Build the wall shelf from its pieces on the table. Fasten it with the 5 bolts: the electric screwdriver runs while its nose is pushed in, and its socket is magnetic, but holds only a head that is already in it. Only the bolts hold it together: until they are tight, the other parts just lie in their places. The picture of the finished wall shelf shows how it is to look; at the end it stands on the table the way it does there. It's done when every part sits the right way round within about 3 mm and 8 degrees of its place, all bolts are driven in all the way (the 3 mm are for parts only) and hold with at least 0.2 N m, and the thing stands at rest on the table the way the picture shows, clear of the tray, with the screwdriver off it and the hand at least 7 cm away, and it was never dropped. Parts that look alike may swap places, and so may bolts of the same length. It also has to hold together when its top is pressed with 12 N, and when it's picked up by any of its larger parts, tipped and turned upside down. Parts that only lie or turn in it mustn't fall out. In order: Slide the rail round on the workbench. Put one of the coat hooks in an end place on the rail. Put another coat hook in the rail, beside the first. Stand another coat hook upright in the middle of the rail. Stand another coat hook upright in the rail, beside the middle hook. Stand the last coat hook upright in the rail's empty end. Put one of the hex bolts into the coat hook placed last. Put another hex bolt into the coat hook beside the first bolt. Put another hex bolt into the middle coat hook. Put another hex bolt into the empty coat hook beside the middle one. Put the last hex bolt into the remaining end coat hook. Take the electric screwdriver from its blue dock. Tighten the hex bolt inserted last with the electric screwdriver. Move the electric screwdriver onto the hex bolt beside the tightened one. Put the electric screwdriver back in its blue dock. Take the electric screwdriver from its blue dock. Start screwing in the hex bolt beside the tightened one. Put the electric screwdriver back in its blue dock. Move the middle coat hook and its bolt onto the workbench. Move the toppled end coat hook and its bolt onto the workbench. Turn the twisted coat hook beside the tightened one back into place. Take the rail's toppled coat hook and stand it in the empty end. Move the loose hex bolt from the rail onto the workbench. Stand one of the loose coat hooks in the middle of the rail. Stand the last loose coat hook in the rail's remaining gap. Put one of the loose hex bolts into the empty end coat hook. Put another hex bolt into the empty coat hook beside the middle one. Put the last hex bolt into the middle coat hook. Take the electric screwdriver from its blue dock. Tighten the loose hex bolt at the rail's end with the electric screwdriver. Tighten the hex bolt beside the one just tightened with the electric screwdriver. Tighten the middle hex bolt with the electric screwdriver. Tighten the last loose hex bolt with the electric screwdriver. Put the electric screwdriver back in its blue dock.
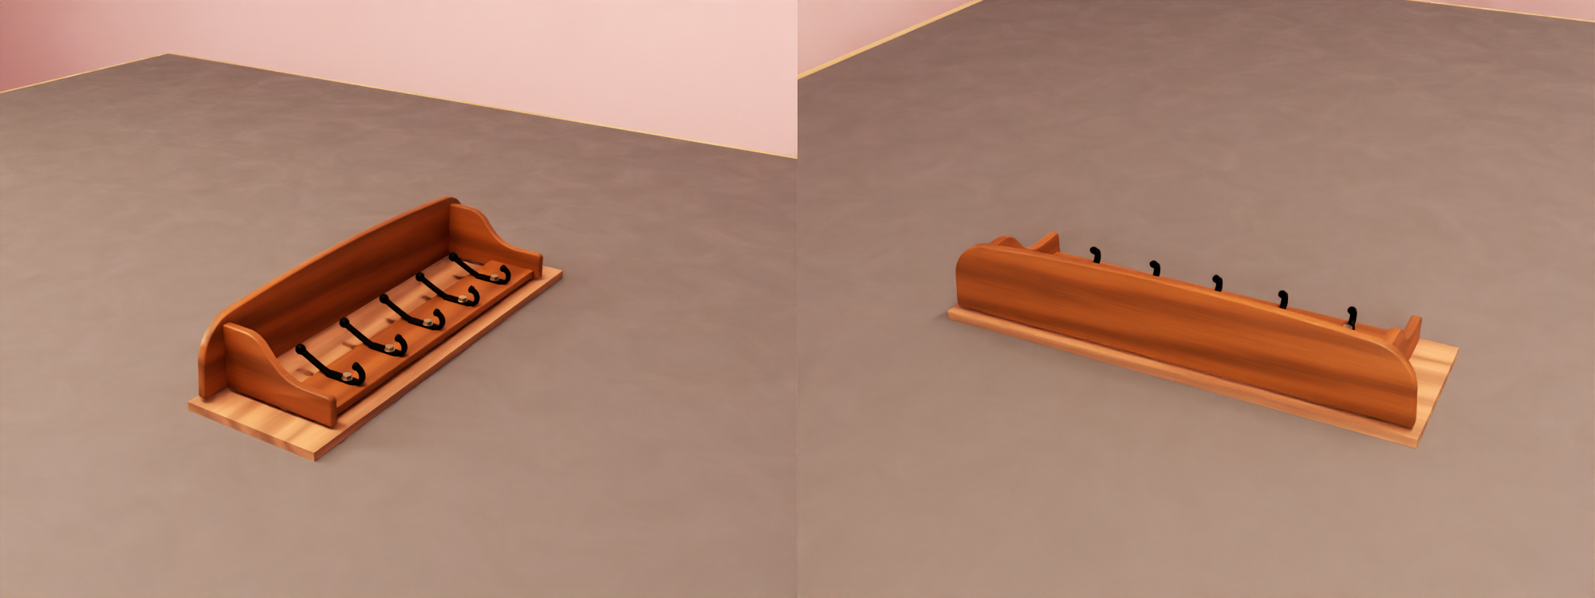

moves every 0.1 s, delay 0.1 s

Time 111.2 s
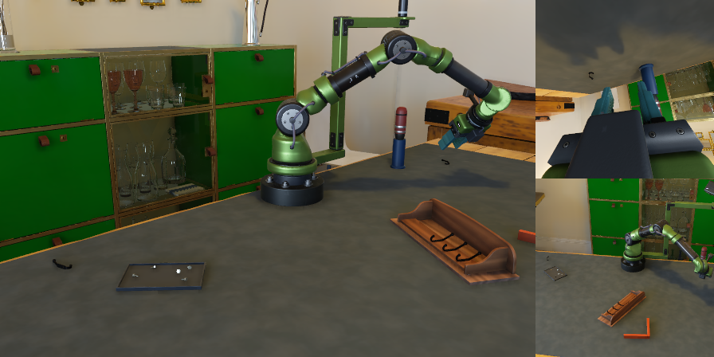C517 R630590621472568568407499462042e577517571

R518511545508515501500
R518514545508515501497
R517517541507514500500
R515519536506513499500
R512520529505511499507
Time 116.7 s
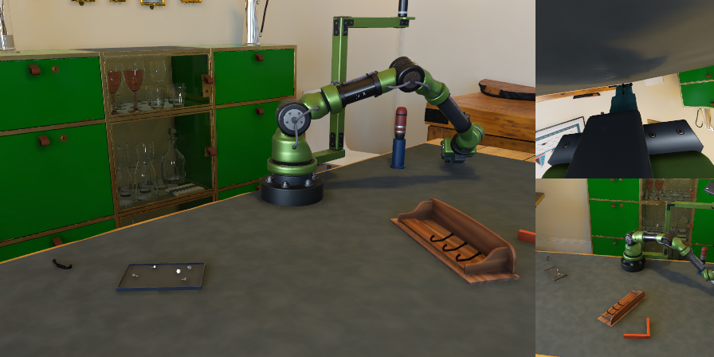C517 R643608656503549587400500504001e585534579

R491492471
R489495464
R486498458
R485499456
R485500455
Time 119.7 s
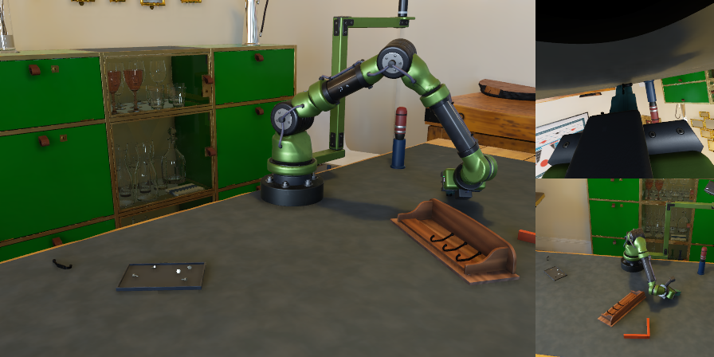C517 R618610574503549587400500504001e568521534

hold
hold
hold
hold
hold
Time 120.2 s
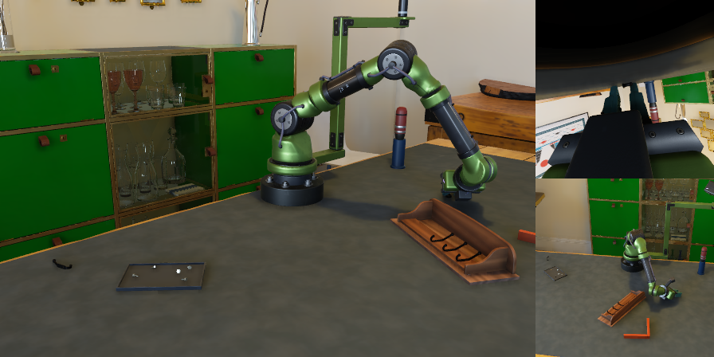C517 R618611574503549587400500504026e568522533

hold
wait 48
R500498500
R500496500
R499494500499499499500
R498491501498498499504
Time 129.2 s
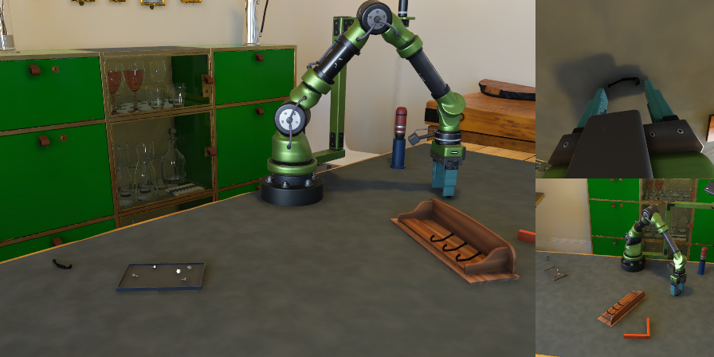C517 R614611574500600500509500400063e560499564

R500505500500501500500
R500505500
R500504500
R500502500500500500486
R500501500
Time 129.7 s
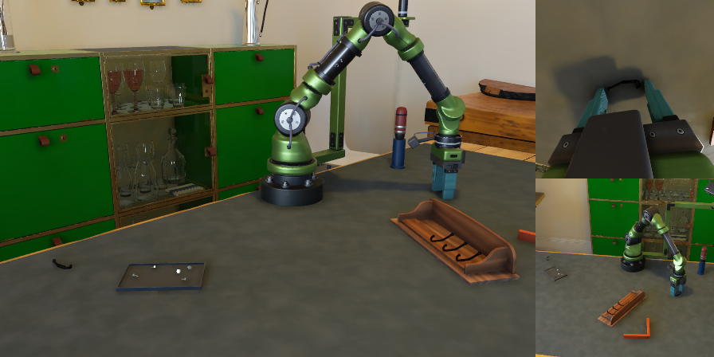C517 R614614574500600500508500400063e561500564

hold
hold
hold
hold
R500500500500500500495
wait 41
R500498500
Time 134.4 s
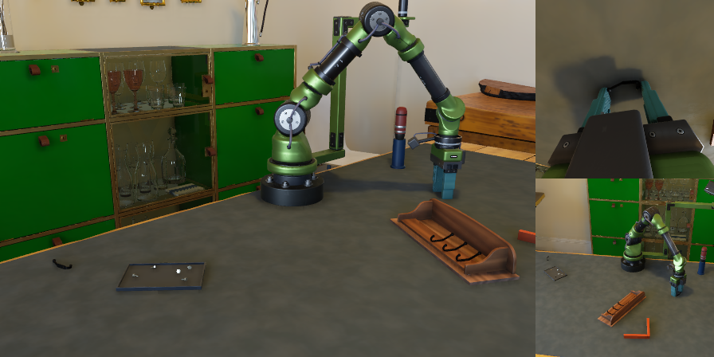C517 R614614574500600500508500400053e561500564

R500495500500501501500
R500493500500503503500
R500491501500506505500
R501490501501511509500
R501491501502516514500
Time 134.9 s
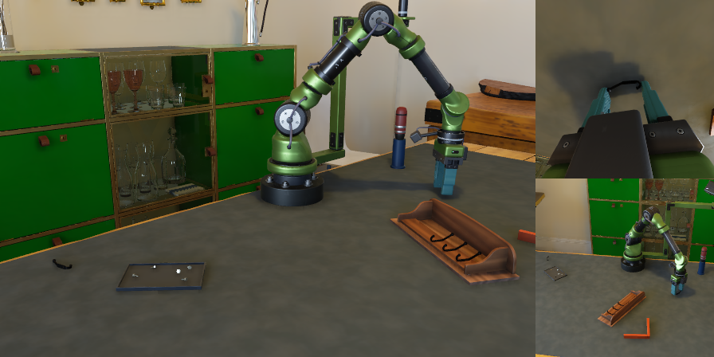C517 R614610575493600500500500400053e561500564

R501493501504521518500
R502494501506525520500
R502496501508528522500
R501497501510529523500
R501497502513529521500
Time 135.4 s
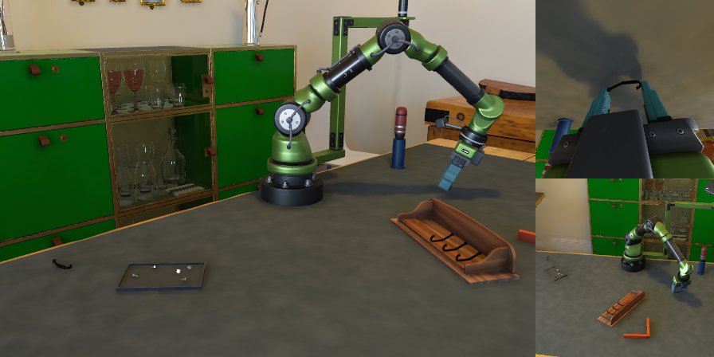C517 R615607575461590521455502410053e571510561

R502497502516529519500
R502497501518529518500
R501497501519529516500
R501499502519527513500
R501501502518525510500
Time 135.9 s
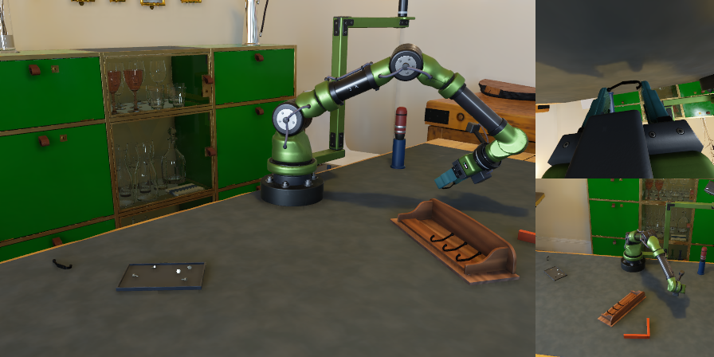C517 R616605576460560569414501449053e577524547

R501503501516521507500
R501504500512516505500
R501506500508510503500
R501506500505506501500
R500505500
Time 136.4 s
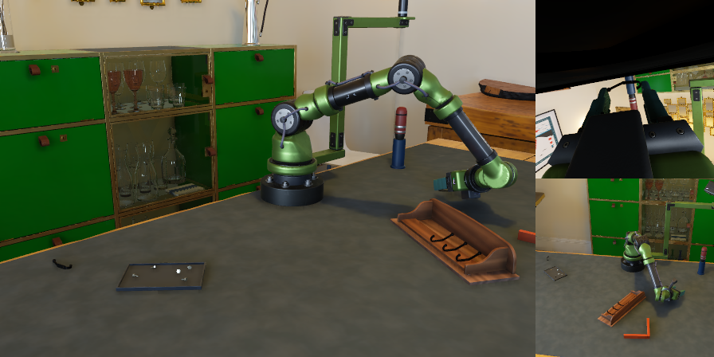C517 R616607576479537591403500478053e575530536

R499504500
R500502500500500500500
hold
R500500500
hold
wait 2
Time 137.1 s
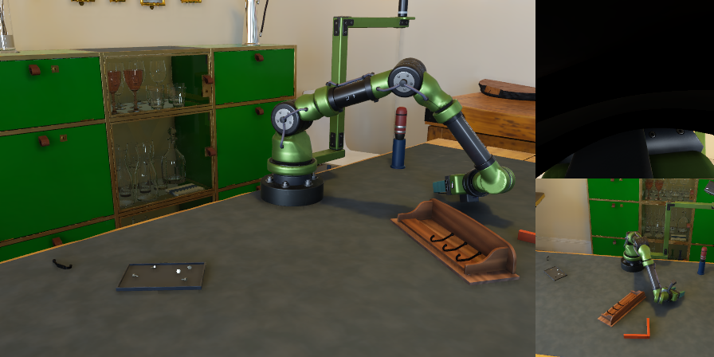C517 R616609576481535591402500479053e575532535

hold
hold
R500502500
R500503500500500500514
R500502500500500500509
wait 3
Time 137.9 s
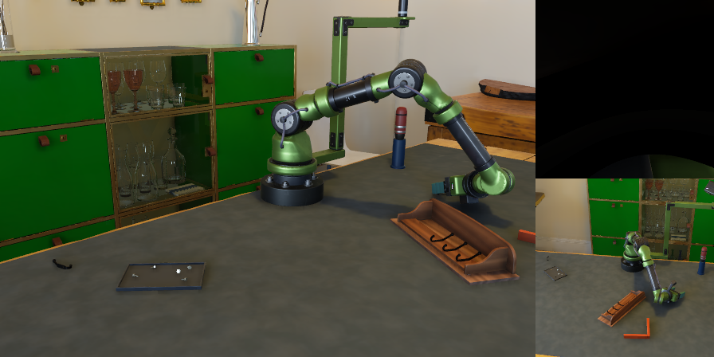C517 R616609576481535591402500479060e575532535

hold
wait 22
R500499500
R500496501
R499493501499499500500
R498490501498498499500
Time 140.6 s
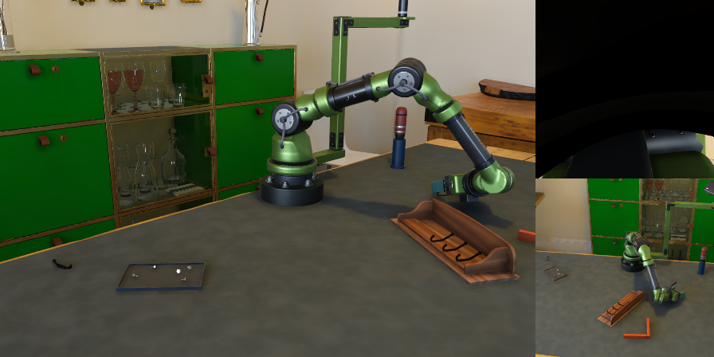C517 R616608577480536591402500479062e575532535

R496489501496496496500
R493489502493492494497
R490491502490488491507
R488493502487484487504
R487496501484480484500
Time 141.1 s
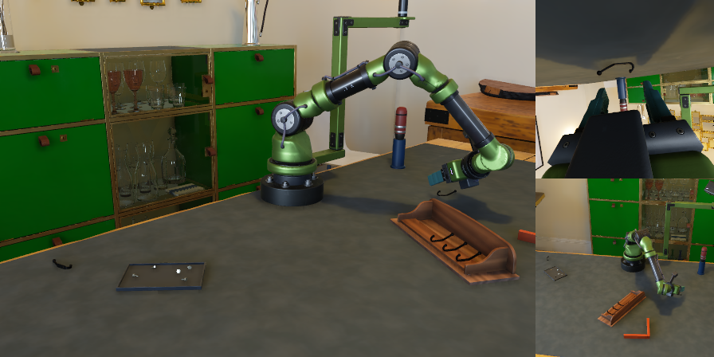C517 R612603577473550582407508464059e572522540

R487499499482477483490
R489501497482475482492
R492502495483474481492
R495502494484474480500
R498502493485473481494
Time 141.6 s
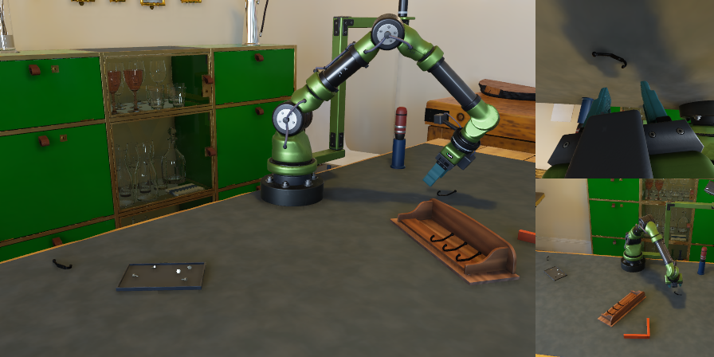C517 R606603576467583545439518423051e566507552

R502502493486473481500
R505501495487473481500
R506502496488474483500
R506504497489476485500
R506506499492480488500
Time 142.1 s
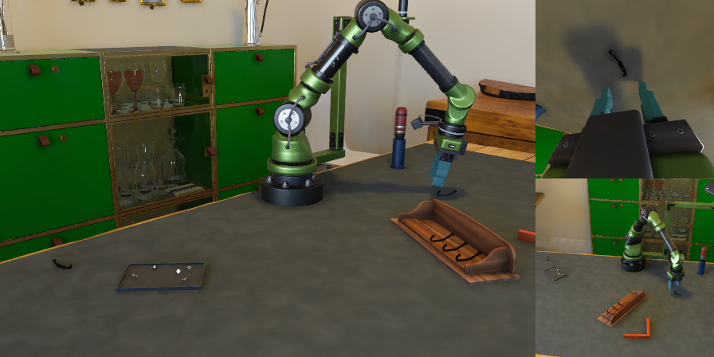C517 R608604573487599510491509401045e557498561

R506508500494485491503
R504508500496490493500
R502508500498494496500
R501506500
R500504500499500500496
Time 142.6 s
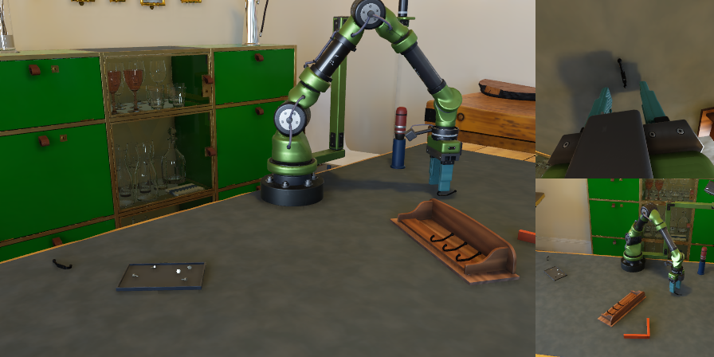C517 R611608573499600500514500401048e556496564

hold
hold
hold
R500500500
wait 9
R500501500500500500483
R500504500
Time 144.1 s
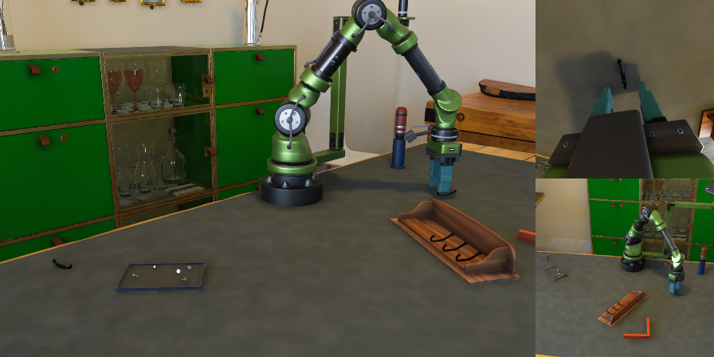C517 R611609573499600499514499401044e557496565

R500507499500500500474
R500508499
R501507500
R500505500
R500503500500500499482
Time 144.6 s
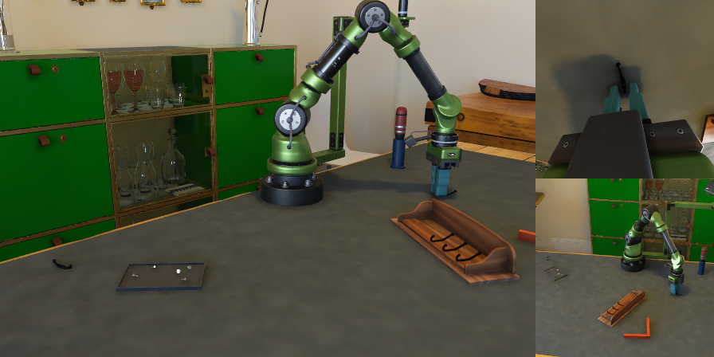C517 R611613573499600499514499401018e559498565

hold
hold
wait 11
R500499500
R500497500
R500492499
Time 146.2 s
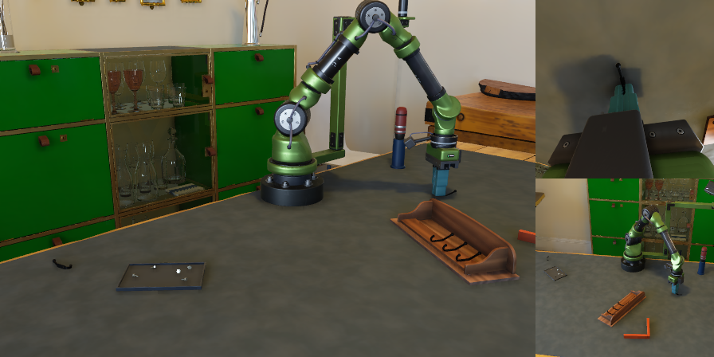C517 R611613573500600499514499401004e559498565

R499488497
R498483494500499501500
R496478490
R492475483500499500500
R489475477
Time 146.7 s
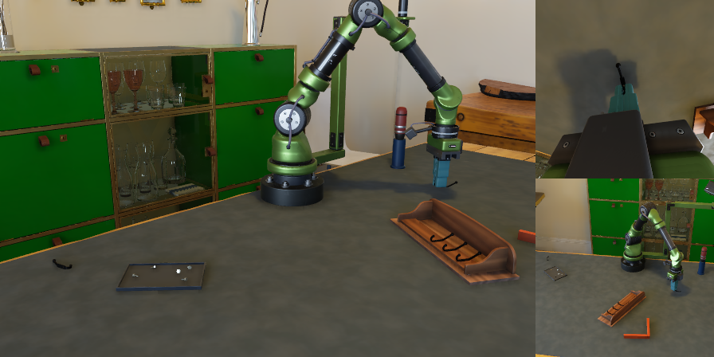C517 R610605570499600499515499401004e553494564

R487476470500498500500
R484479465
R482483461500498500500
R481487458500498501500
R481491456500498501500
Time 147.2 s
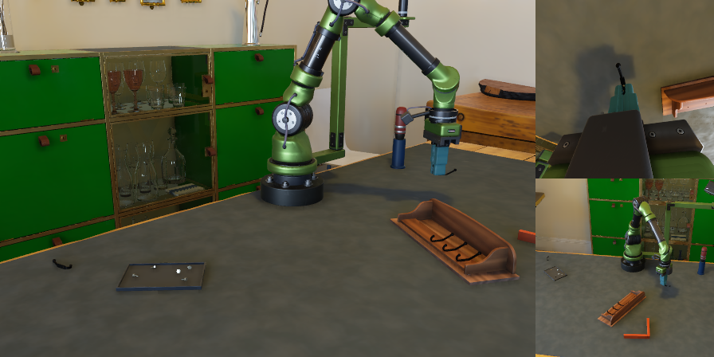C517 R602593552501600500518499402004e540488560

R481495456500498500500
R480498456500498500500
R479500456499497500500
R480503456499497500500
R481506457500498500500
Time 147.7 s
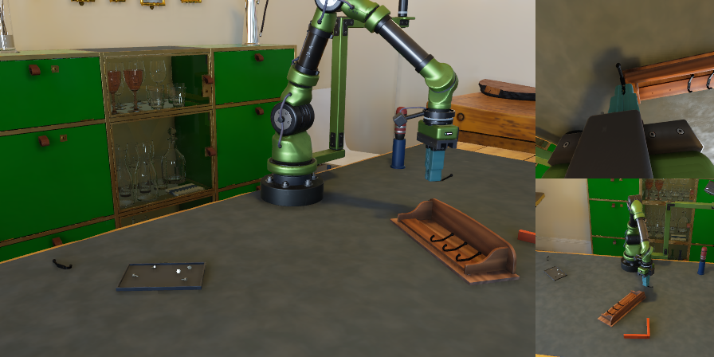C517 R593590530500600500521500402004e534487555

R482509459500498500500
R483514461499498500500
R485518466499498500500
R488521473
R491522481
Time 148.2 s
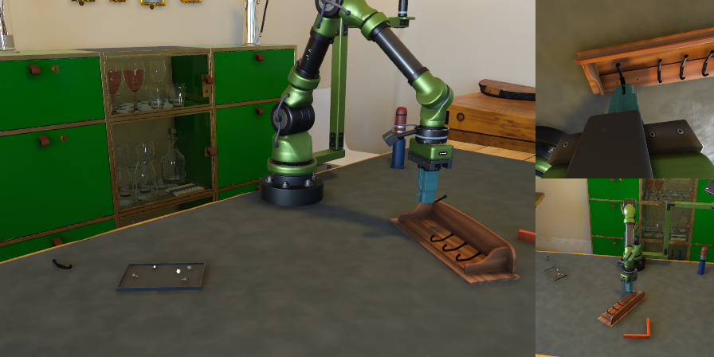C517 R582596505500600500526500404004e536490545

R494521487
R497518493500499500500
R499514498
R500509500
R500506500
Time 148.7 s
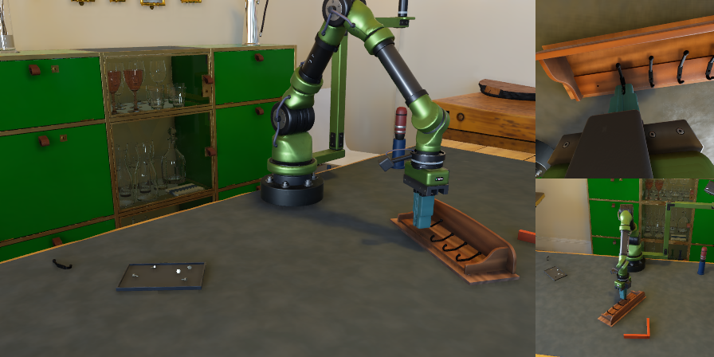C517 R579606499500600500527500404004e539495538

R500503500
hold
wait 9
R500501500
R500503500
hold
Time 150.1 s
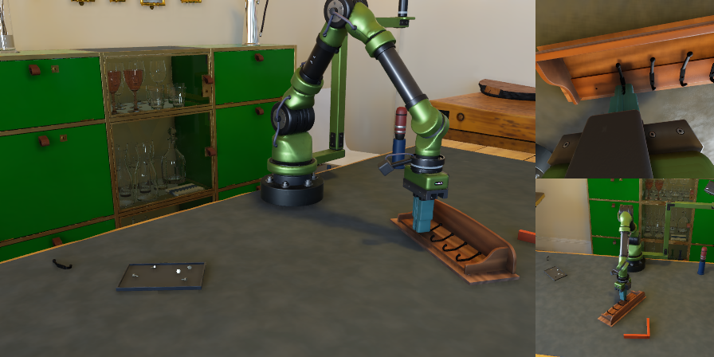C517 R579609499500600500527500404004e540496537

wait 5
R500501500
hold
hold
hold
R500500500500500500524
hold
hold
hold
hold
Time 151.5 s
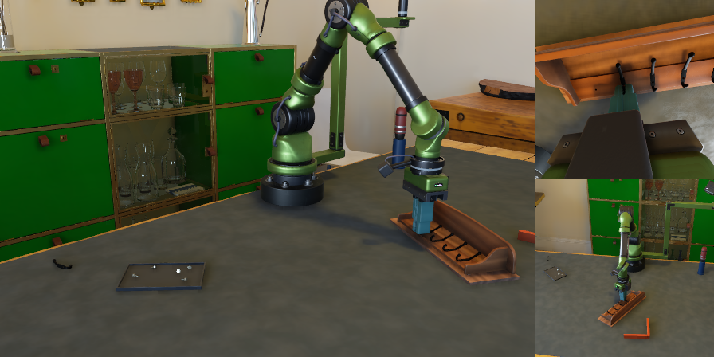C517 R579610499500600500527500404006e540496536

hold
hold
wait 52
R500498500
R499496500
R498492500
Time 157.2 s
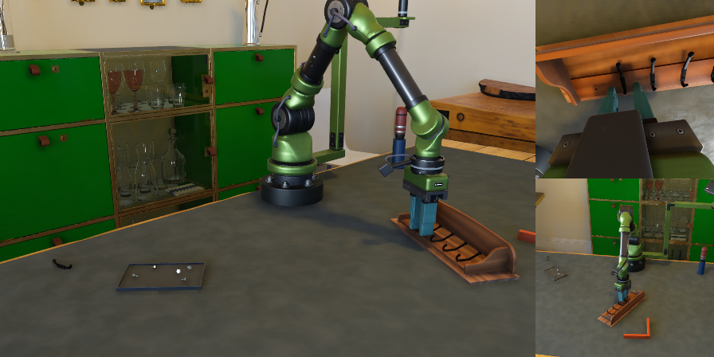C517 R579609499500600500527500404028e540496537

R496490500500501501500
R489488498499502502500
R482488496499502503500
R474490495499503504500
R466492494499504505500
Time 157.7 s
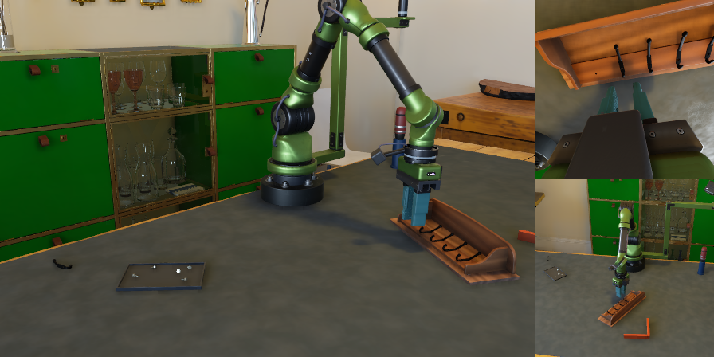C517 R573603498497600498525499403028e536493540

R459495492499505507500
R454498491499506508505
R451500491499506508500
R451500491499506508503
R451500491499506509500
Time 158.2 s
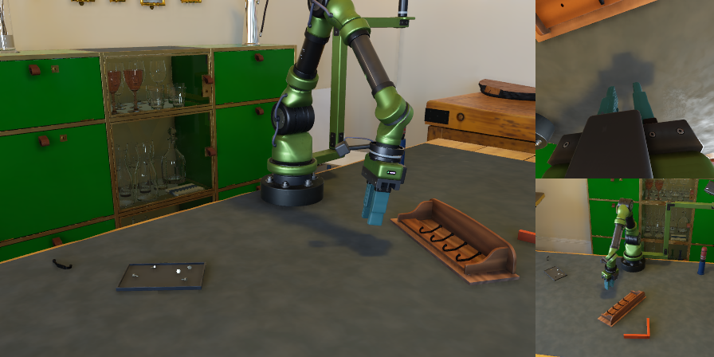C517 R548601493484599497514499401028e531490542

R451501491499506509500
R451500491499506509500
R451500491500506509500
R452500491500506508503
R452499491500506508505
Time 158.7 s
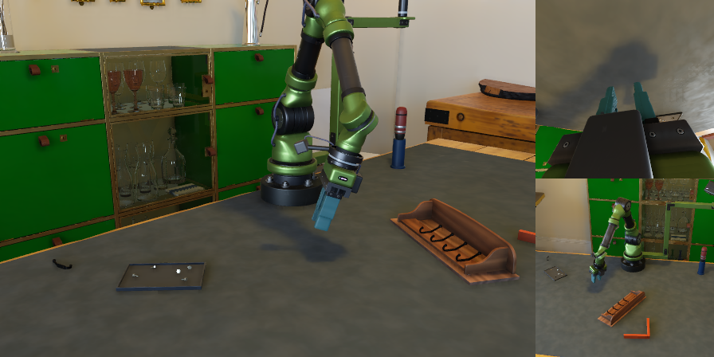C517 R521602487467595499503500400031e527490540

R451499491500506509500
R451500491500506509506
R452500491500506508500
R452500491501505508500
R451499491501505509500
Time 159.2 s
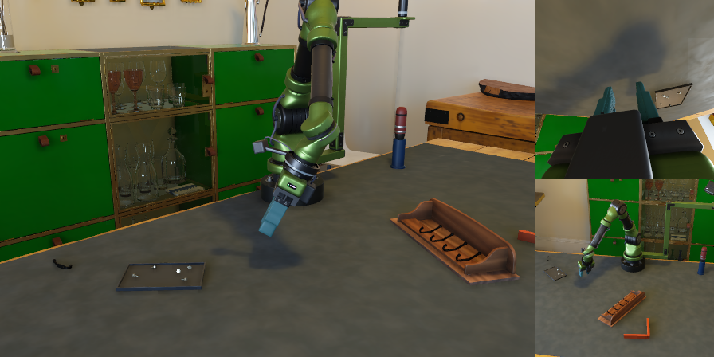C517 R494601482453588504491500400037e525493534

R451499492501506509504
R452499492501506508500
R452500491501506508500
R452500491501506508500
R452500491502506508500
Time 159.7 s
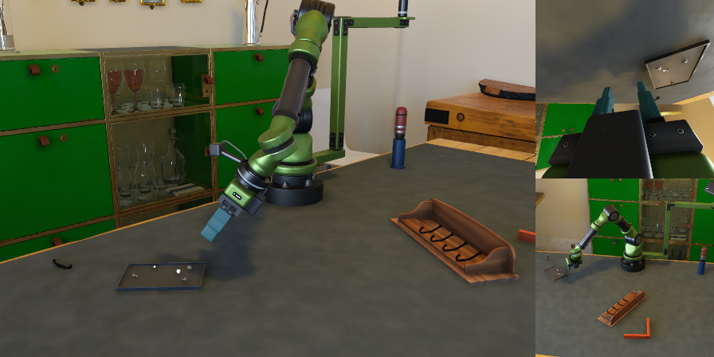C517 R467601477441580512480500402041e522500523

R451499491502506508500
R451499491502506508503
R452500491502505508500
R453500492502505508500
R453500491503506508500
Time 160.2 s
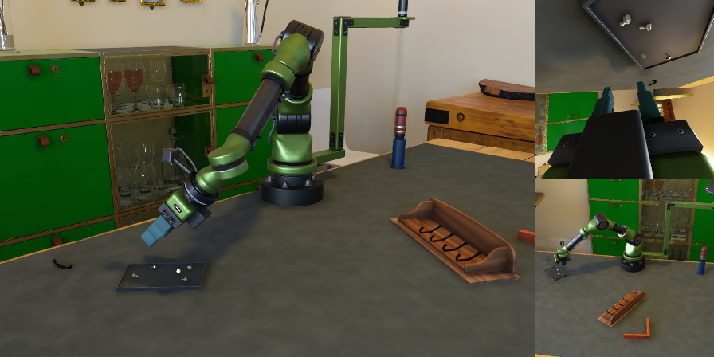C517 R442601472433571522469500405041e514512510

R453501490503506508500
R452500491503505508500
R451500492503505508500
R454502492502505507500
R459503492502504506500
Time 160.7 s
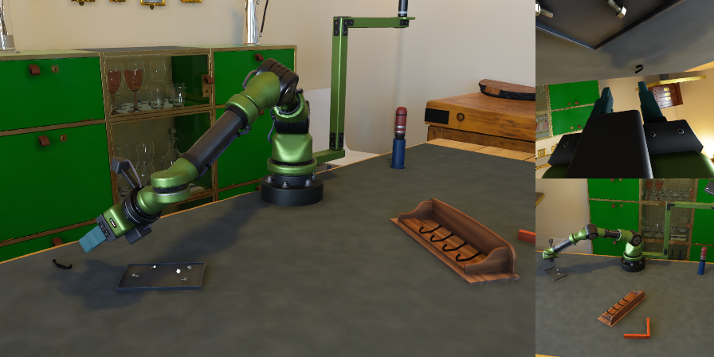C517 R413601466426557535458500409044e501530500

R467505494502503505500
R475507496502503504500
R483508496501502503500
R491508497
R496507499500500501500e499513499
